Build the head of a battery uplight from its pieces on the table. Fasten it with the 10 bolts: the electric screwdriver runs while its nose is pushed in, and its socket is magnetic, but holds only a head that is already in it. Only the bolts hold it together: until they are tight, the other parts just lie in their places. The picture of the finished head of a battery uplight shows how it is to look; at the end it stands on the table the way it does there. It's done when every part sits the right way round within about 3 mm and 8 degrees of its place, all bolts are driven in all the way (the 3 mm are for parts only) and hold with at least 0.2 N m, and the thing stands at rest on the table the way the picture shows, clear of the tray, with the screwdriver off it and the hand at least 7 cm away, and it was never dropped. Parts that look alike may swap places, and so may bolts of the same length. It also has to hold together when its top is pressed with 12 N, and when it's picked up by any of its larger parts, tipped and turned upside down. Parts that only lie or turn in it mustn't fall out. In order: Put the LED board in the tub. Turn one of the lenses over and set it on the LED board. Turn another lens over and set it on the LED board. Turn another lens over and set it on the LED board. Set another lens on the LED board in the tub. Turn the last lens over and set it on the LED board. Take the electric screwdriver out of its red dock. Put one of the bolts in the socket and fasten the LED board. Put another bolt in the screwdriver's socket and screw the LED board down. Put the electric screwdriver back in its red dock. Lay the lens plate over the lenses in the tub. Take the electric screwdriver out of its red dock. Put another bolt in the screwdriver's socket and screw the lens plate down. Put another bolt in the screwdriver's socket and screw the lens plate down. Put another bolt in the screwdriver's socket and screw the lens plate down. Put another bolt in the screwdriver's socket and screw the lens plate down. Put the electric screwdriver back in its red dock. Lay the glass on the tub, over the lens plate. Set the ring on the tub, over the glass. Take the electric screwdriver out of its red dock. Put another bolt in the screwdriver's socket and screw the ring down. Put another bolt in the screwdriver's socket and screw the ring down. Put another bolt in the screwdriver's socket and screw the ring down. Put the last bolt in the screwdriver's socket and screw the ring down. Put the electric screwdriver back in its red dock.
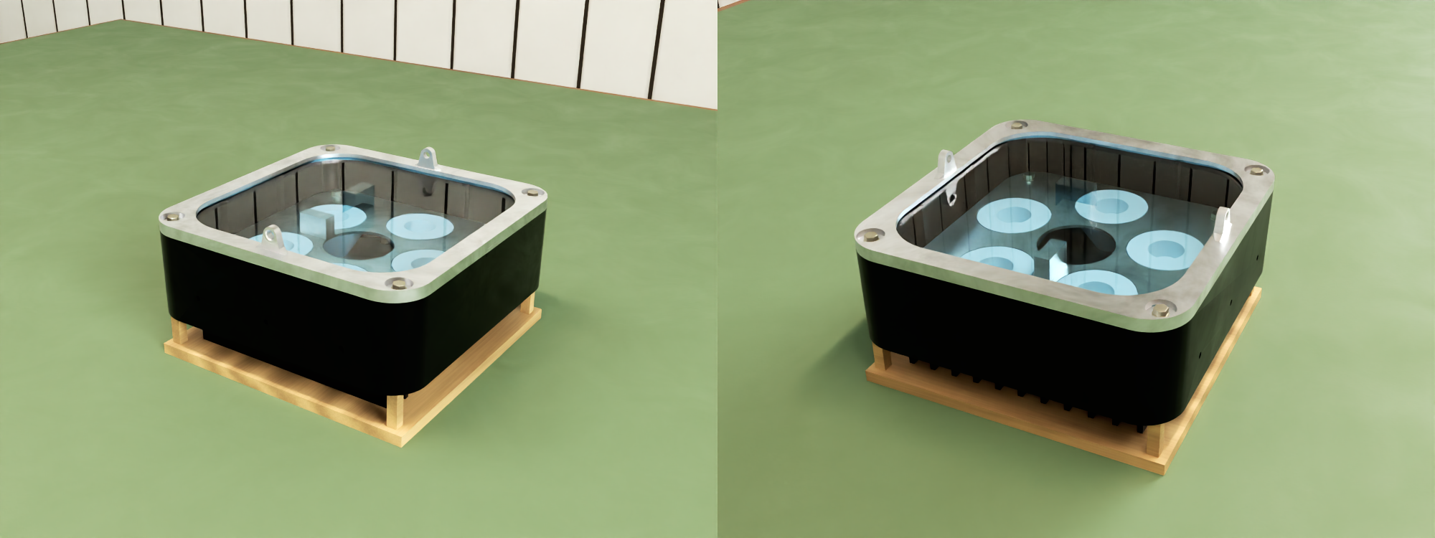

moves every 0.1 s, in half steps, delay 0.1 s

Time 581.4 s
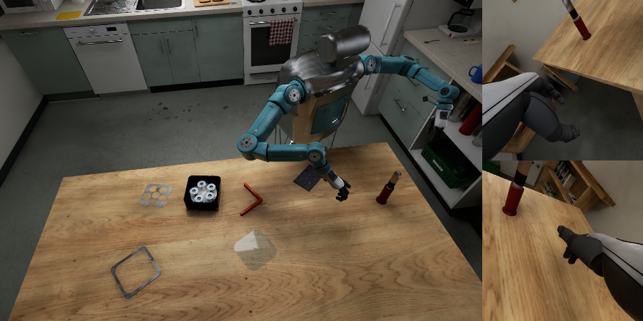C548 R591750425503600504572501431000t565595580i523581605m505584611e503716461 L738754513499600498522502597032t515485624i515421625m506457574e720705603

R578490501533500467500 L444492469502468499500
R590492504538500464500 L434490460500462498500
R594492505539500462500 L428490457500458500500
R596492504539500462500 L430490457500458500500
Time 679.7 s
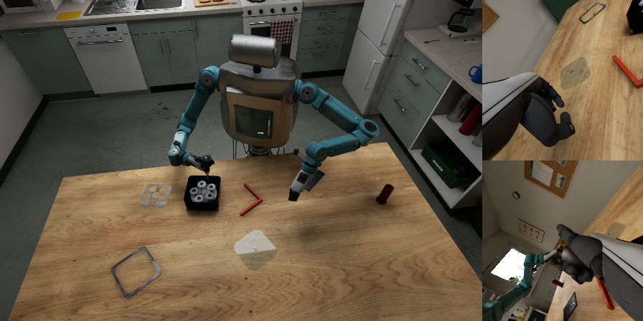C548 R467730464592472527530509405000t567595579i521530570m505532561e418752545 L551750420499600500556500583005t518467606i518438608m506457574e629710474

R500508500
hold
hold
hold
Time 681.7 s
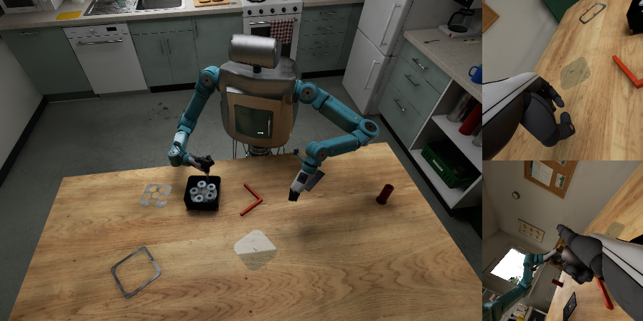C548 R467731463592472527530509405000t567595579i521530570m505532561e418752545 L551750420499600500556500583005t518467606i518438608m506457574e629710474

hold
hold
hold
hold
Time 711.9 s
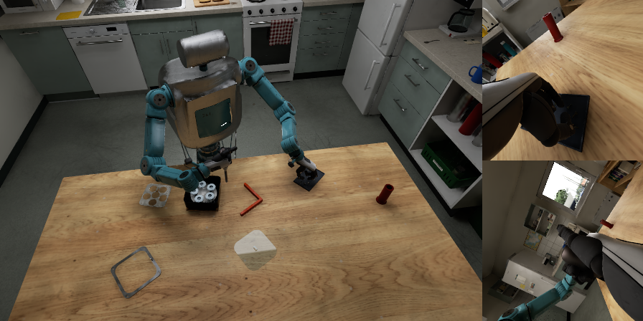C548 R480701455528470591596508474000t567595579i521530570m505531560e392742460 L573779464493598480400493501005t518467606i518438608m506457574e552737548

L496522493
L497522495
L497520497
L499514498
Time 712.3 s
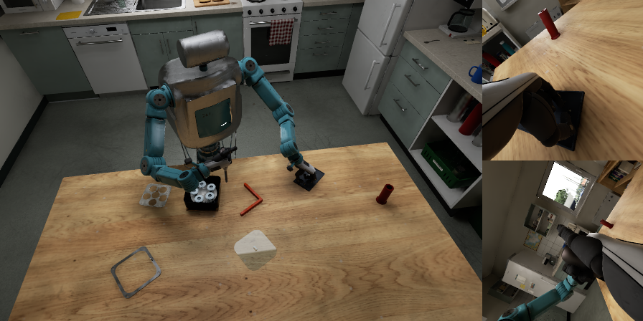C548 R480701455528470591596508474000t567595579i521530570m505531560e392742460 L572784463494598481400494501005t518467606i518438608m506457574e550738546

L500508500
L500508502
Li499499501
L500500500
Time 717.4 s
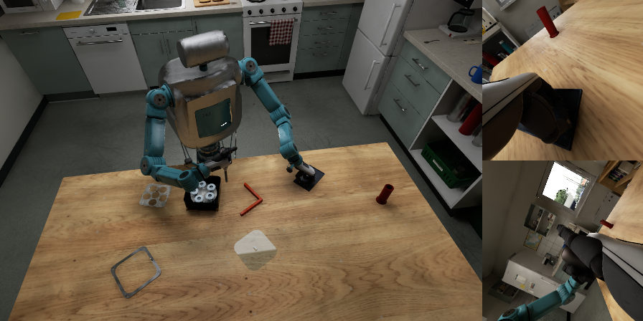C548 R480701455528470591596508474000t567595579i521530570m505531560e392742460 L572786462494598481400494501000t518459605i519447607m507455563e547741546

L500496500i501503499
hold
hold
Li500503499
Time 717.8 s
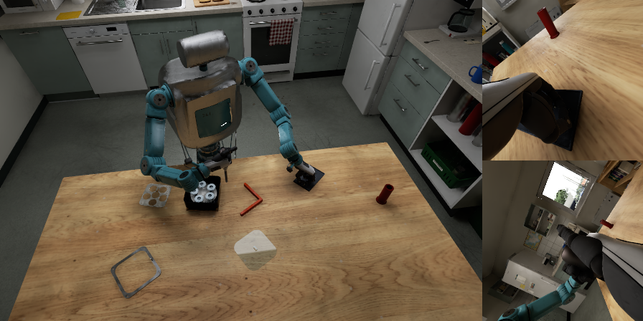C548 R480701455528470591596508474000t567595579i521530570m505531560e392742460 L572785462494598481400494501000t518459605i520448607m507455563e547741546

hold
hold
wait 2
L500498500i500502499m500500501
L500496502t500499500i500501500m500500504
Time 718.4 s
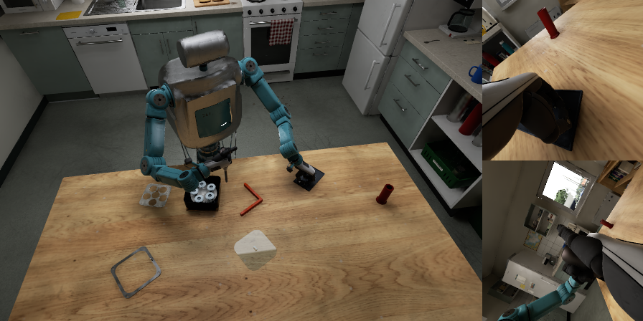C548 R480701455528470591596508474000t567595579i521530570m505531560e392742460 L572785462494598481400494501000t517459606i519448607m507455563e547741546

L501490504t500506501i499494501m500501509
L502484507t500504501m500501509
L502480507t500506500i499494500
L502480507t500505500i499495500m500500503
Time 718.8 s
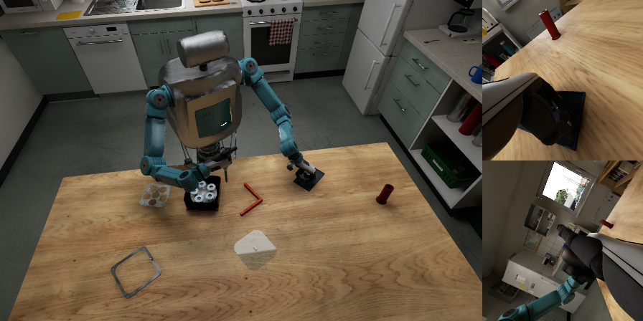C548 R480701455528470591596508474000t567595579i521530570m505531560e392742460 L573782463494598481400494501000t517463606i518442608m507457572e547741546

L502484507m500500502
L501490504i500498500
hold
L500498500
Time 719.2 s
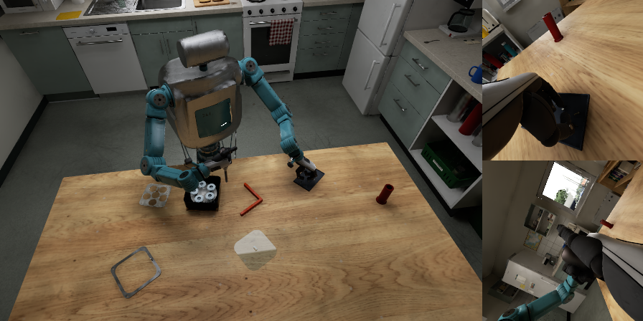C548 R480701455528470591596508474000t567595579i521530570m505531560e392742460 L573779464494598481400494501005t517467606i518439608m507457574e549740547

hold
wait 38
L500500500500504500500
L500496500500510500500
L502492499500518500500
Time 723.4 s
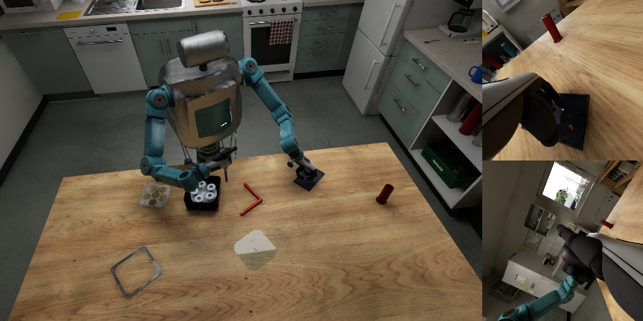C548 R480701455528470591596508474000t567595579i521530570m505531560e392742460 L573779464493598481400494503005t517467606i518438608m507457574e549740547

L505488497500530500500
L505488497500536500500
L502498499500530502500
L499508496500518502500
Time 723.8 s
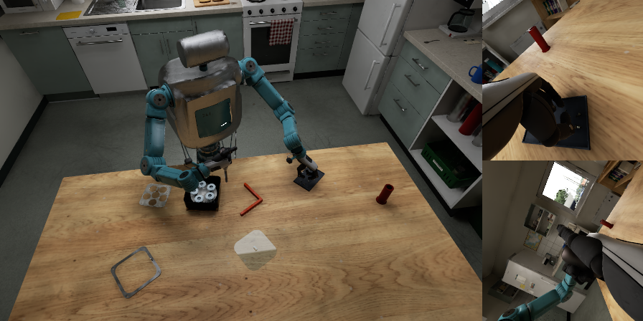C548 R480701455528470591596508473000t567595579i521530570m505531560e392742460 L573777464490598483403494524005t517467606i518438608m507457574e552739551

L499512498500508500500
L499512498
hold
hold
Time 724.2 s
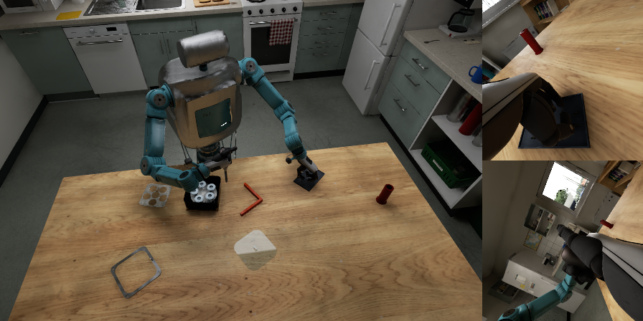C548 R480701455528470591596508474000t567595579i521530570m505531560e392742460 L573779463488598484405494530005t517467606i518438608m507457574e553739552

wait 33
L498500500
L497504497
L497510495
L496518493
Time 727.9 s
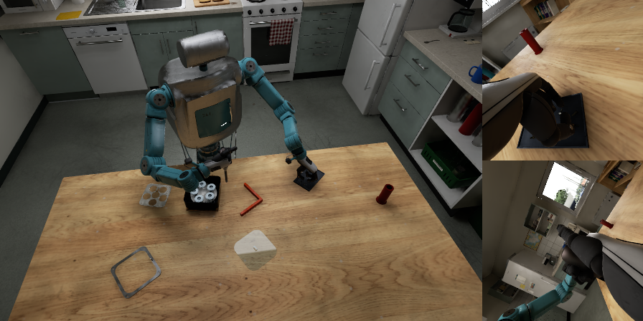C548 R480701455528470591596508474000t567595579i521530570m505531560e392742460 L573780463488598484405494530005t517467606i518438608m507457574e552739552

L496522493
L495520495
L497516497
L499510498
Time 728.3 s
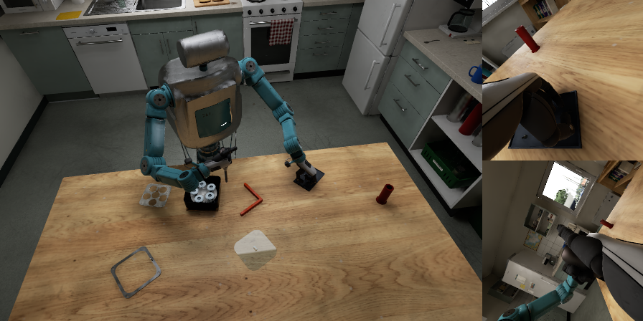C548 R480701455528470591596508474000t567595579i521530570m505531560e392742460 L572784462488598484405494530005t517467606i518438608m507457574e551740551

L500506500
hold
L500502500
hold
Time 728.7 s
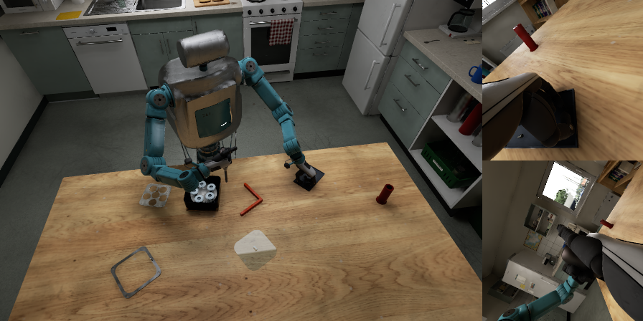C548 R480701455528470591596508474000t567595579i521530570m505531560e392742460 L572785461488598484405494530005t517467606i518438608m507457574e550741551

hold
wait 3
L500502500
hold
Lt500498500i500502500
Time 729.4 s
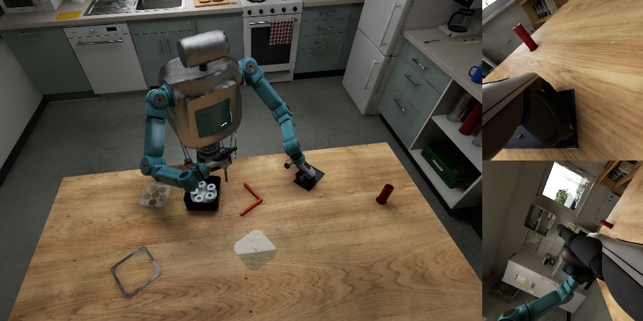C548 R480701455528470591596508474000t567595579i521530570m505531560e392742460 L572786461488598484405494530005t517467606i518438608m507457574e550741550

L500502502t500498499i500502499
Lt501496498i501504498m500500497
L500502500t501496498
L500502500t500498499m500500497
Lt500499500i500501500m500500497
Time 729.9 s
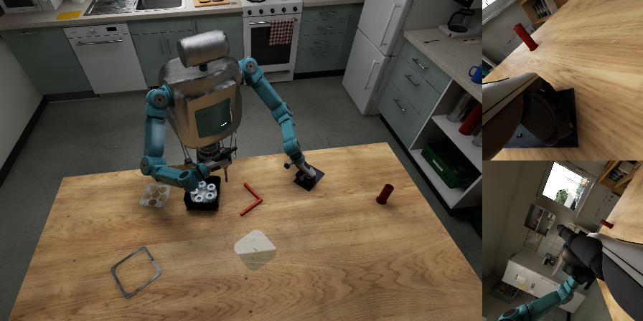C548 R480701455528470591596508474000t567595579i521530570m505531560e392742460 L572786461488598484405494530000t518464605i519442606m507457572e550741551

Lt500499500i500501500m500500497
L500500500t500498500i500502500m500500497
Lm500500497
L500502500t500498500i500502500m500500497
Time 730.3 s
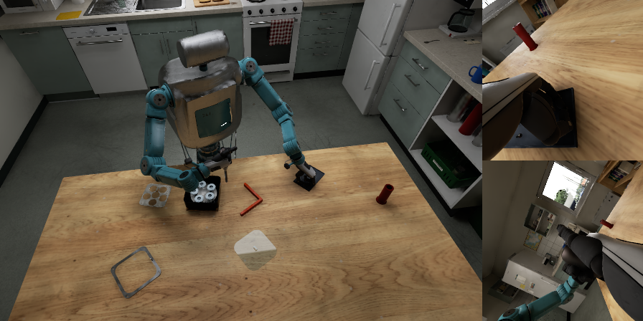C548 R480701455528470591596508474000t567595579i521530570m505531560e392742460 L572786461488598484405494530000t518462605i519444606m507456568e550741551

Lt500499500m500500497
Lt500498500i500502500
Lm500499498
L500504500t500498500
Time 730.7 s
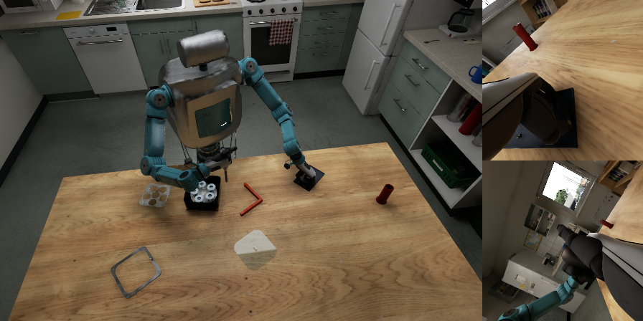C548 R480701455528470591596508474000t567595579i521530570m505531560e392742460 L572786461488598484405494530000t518460605i519445606m507456565e550741551

Li500502500m500499498
Lt500498499
hold
Lt500497499
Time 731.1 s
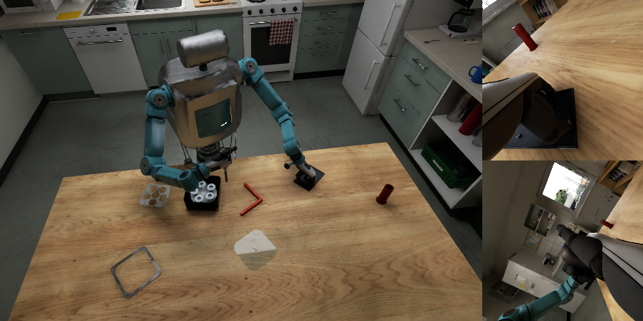C548 R480701455528470591596508474000t567595579i521530570m505531560e392742460 L572786461489598484405494530000t518460605i519446606m507455563e550741551

hold
hold
Li500502500
Le435546489
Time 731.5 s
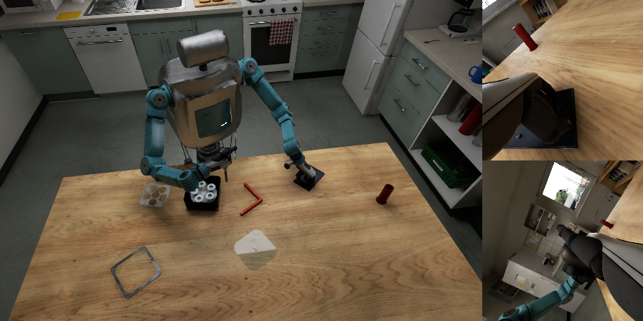C548 R480701455528470591596508474000t567595579i521530570m505531560e392742460 L572786461489598484405494530000t518460605i519446606m507455563e550741551

hold
L499504504t500497499i501503499
L501502502500500500500
L500500502
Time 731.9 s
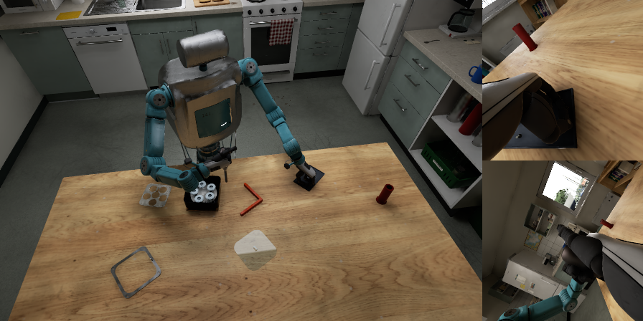C548 R480701455528470591596508474000t567595579i521530570m505531560e392742460 L572786461488598484405494530000t518459605i519446607m507455563e542746549

L500498500i500503498
L500496500
hold
L500496500
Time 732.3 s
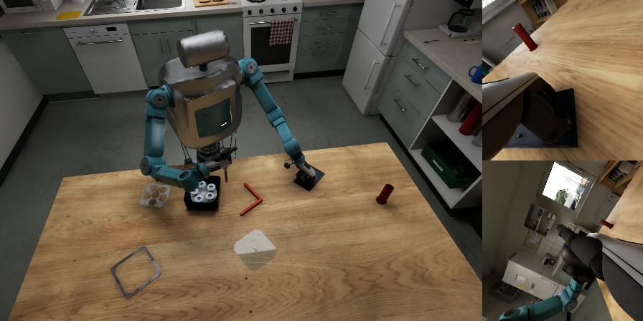C548 R480701455528470591596508474000t567595579i521530570m505531560e392742460 L572786461488598484405493530000t518459606i519446607m507455562e542746549

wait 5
Lt501495498i501505497m500500501
Lt501490495i502509494m500500502
Lt502485490i503514490
Lt502485490i503515489m499500500
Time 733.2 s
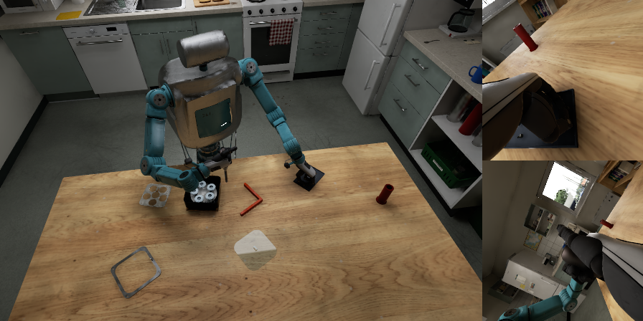C548 R480701455528470591596508474000t567595579i521530570m505531560e392742460 L572785461488598484405493530000t518459606i519446607m507455564e542746549

L500498500t502484490i503516489m500500499
L500488500i503516489
L500480500
L500472500t502484489i503516488
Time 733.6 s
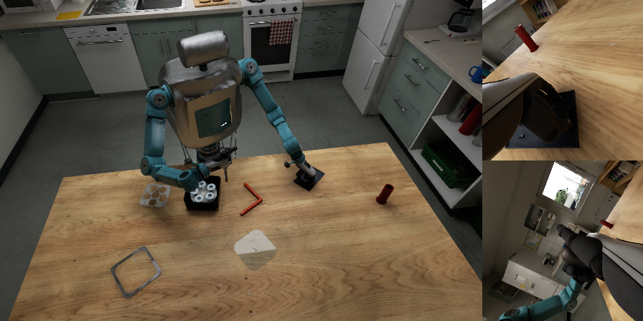C548 R480701455528470591596508474000t567595579i521530570m505531560e392742460 L572784461488598483405493530000t518459606i519446608m507455563e542746549

L500466498
L502472499
L500482500
hold
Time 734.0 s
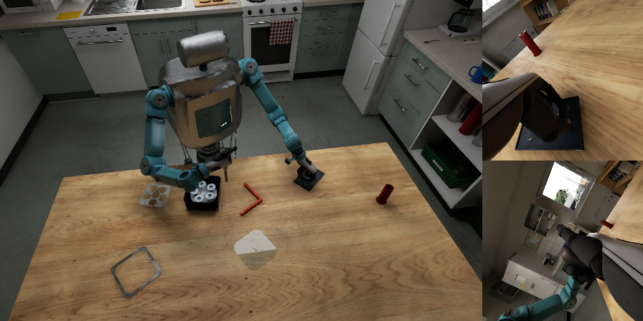C548 R480701455528470591596508474000t567595579i521530570m505531560e392742460 L572778461488598483405493530000t518459606i519446608m507455563e543745548

L500498500
L500500500
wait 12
L500498502498502500500
L497496505498504500500
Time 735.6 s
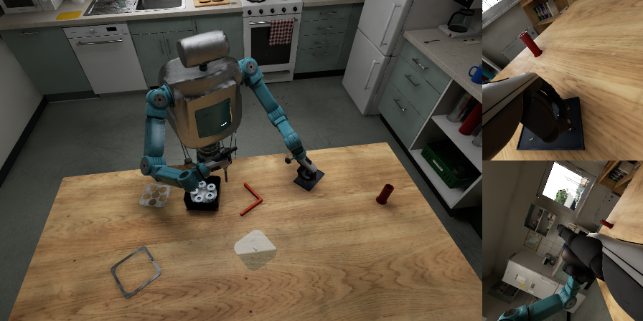C548 R480701455528470591596508474000t567595579i521530570m505531560e392742460 L572777461488598484405493530000t518459606i519446608m507455563e543745548

L494494509496508501500
L491490510493514502500t502484490
L488486514491518504500
L484484514489520503500
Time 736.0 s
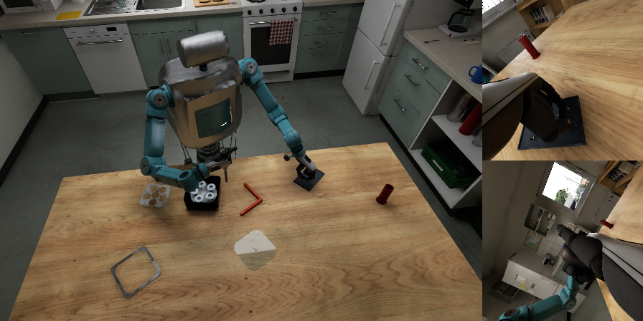C548 R480701455528470591596508474000t567595579i521530570m505531560e392742460 L570776463486597481407494536000t518459606i519446608m507455563e544746552

L483484516489520503500
L483484516488522505500
L486486515488522507500
L486486515488520507500
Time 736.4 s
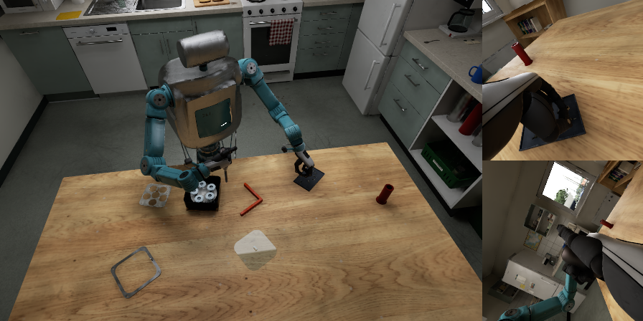C548 R480701455528470591596508473000t567595579i521530570m505531560e392742460 L567772466480595476414495551000t518458606i519446608m507455563e546747560

L486486515490520506500
L486486515490520506500
L486486515490520508500
L487486517490520508500
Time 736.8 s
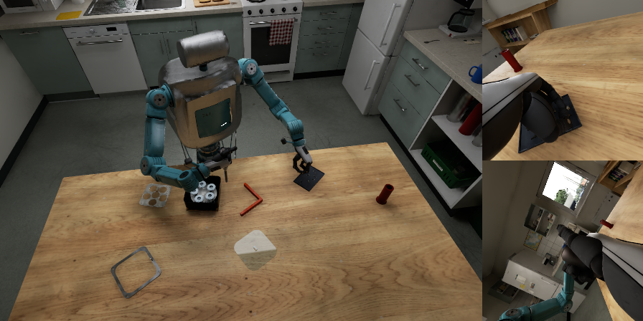C548 R480701455528470591596508473000t567595579i521530570m505531560e392742460 L563769469472592472423496564000t518458606i519446608m507455563e548747567

L488486515490520508500i504516487
L488488514492520508500
L488486514492520508500e515488522
L486488513492518508500
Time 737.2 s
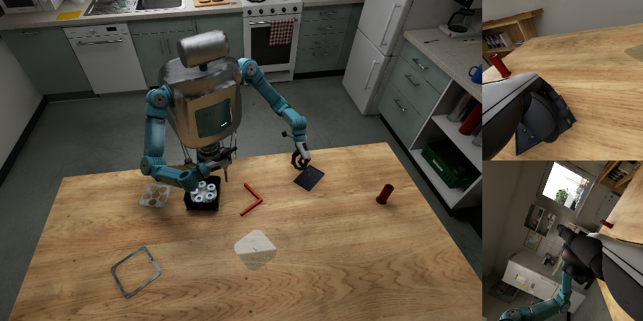C548 R480701455528470591596508473000t567595579i521530570m505531560e392742460 L560766472463588470434497575000t518458606i519446608m507455563e550746573

L486488513492518508500
L486488513494520509500
L487490511494520509500
L487490511494518509500
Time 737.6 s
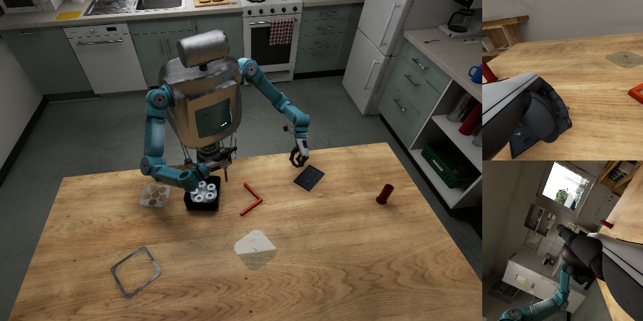C548 R480701455528470591596508473000t567595579i521530570m505531560e392742460 L557763475453584472445498584000t518458606i519446608m507455563e552744578

L486490513494518509500
L486488513496518509500
L486488513495520511500
L487486511493520511500
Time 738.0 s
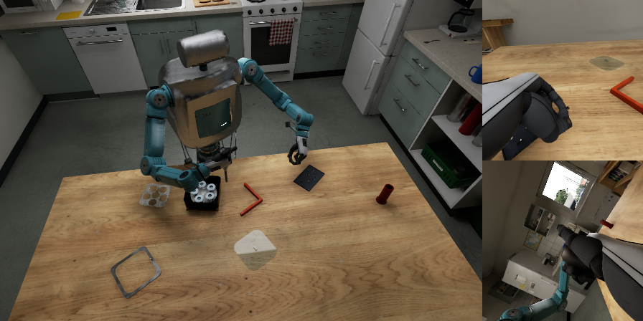C548 R480701455528470591596508474000t567595579i521530570m505531560e392742460 L553760478444579475458499591000t518458606i519446608m507455563e554743580

L487486511493518511500
L485488511495516513500
L483490508496514515500
L482492506496510517500
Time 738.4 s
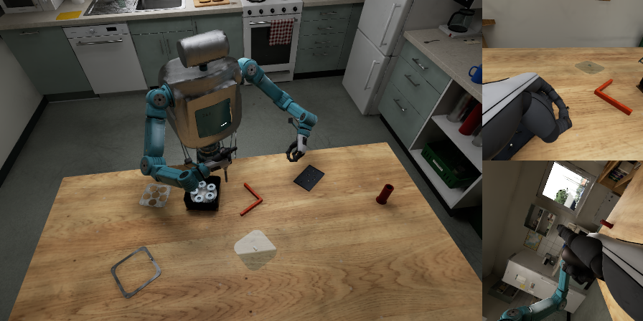C548 R480701455528470591596508474000t567595579i521530570m505531560e392742460 L550757481435573480471500596000t518458606i519446608m507455563e554743580

L481492501493506519500
L480494499493504521500
L476494496492502523500
L477496494494498525500t502485490
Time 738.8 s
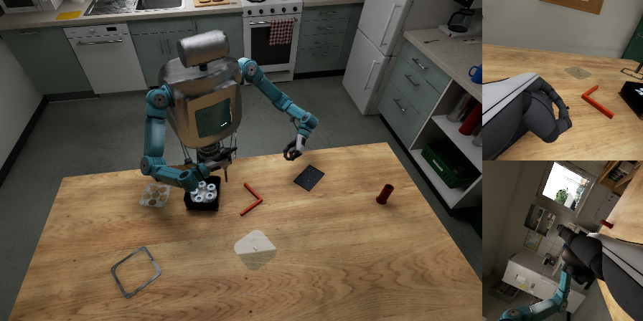C548 R480701455528470591596508474000t567595579i521530570m505531560e392742460 L545755481424562481476501597000t518458606i519446608m507455563e552745579

L477498492494496525500
L475498492492494525500
L475496494492494525500
R501498502 L475496494492494523500
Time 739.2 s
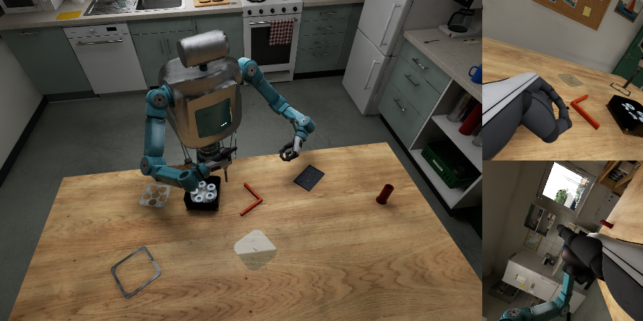C548 R480701455528470591596508474000t567595579i521530570m505531560e392742460 L540753480414546476473501596000t518458606i519446608m507455563e547749579

R509494506 L475498494492496523500
R521490516500498500500 L475498494492496525500
R539480533500494500500 L475498494492494525500
R556472547498492500500 L473496493492494525500
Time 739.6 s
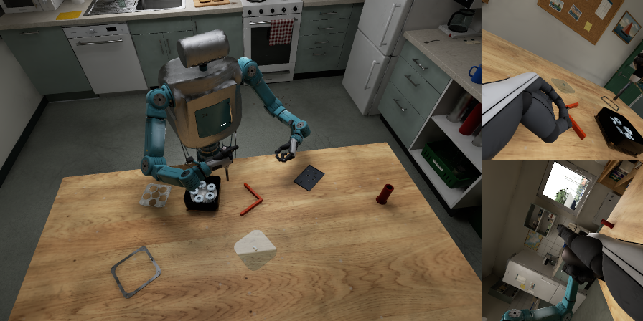C548 R482700456527470591596508474000t567595579i521530570m505531560e393742460 L534752478409528470470502595000t518458606i519446608m507455563e540753579

R567466554498492500500 L473496493490496524500
R572464558500494502500 L473498491490496524500
R574464558500494502500 L473500491490494524500
R571466560498492500500 L471498493489494526500
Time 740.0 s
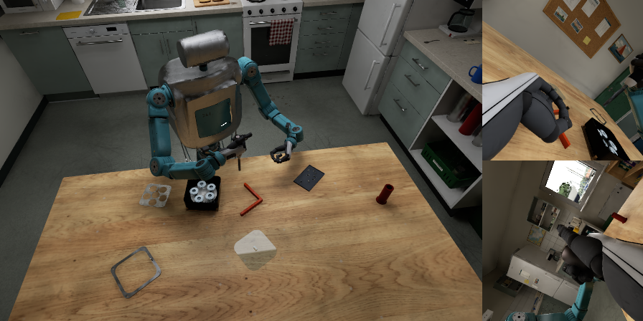C548 R496694467521470593598508480000t567595579i521530570m505531560e405740458 L528751476406509466466502594000t518458606i519446608m507455563e532757578

R572464558498492500500 L471500493489494526500
R572464558500494502500 L473498491490496524500
R568464557500494502500 L475498492491496520500
R561468551500494500500 L481498495492496515500e480506499
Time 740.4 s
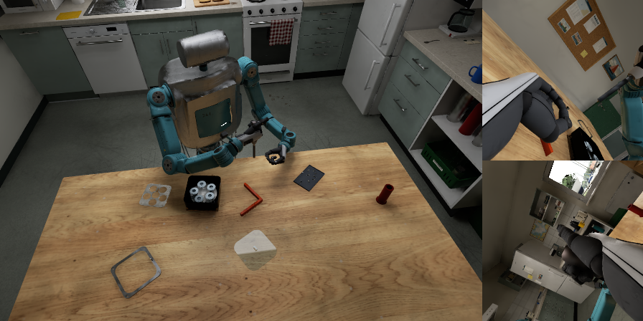C548 R511686480515470594599508487000t567595579i521530569m505531560e421736458 L522749474408488462461503592000t518458606i519446608m507455563e522761577

R546476537500496500500 L488500497496498509500
R529486522498498500500 L494500499497500505500e501500502
R512494509
L498500500
